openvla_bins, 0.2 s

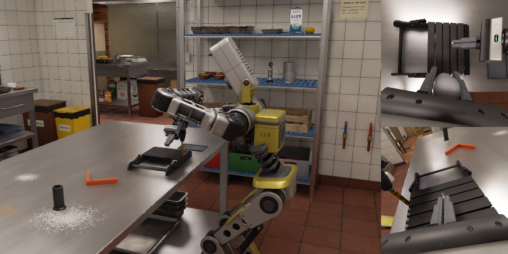R -120 87 2027, -39 65 -65, -90 -10 43, 2. L -49 21 1930, -35 82 44, 55 -20 81, 34. Base. Camera 653, -1 -97 -24

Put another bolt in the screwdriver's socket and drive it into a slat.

117 139 110 128 128 128 0 128 128 128 128 128 128 57 128 128 128
